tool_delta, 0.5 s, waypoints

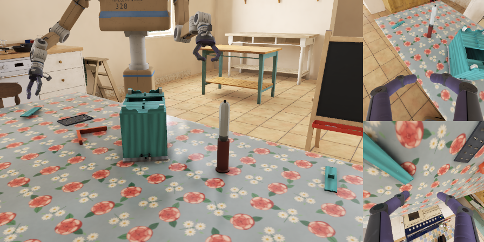R -772 376 1505, 1 78 -62, 81 -37 -45, 58, tips 0 -38 146, 0 37 147. L 117 195 1343, 8 74 -67, -97 -11 -23, 24, tips 0 20 130, 0 -20 130. Base. Camera 494, 0 33 94, 100 1 0

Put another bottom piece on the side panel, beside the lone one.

R530427522501501432501t500500500i500501500 L500500500500500500499t500501500i500500500 B500500500
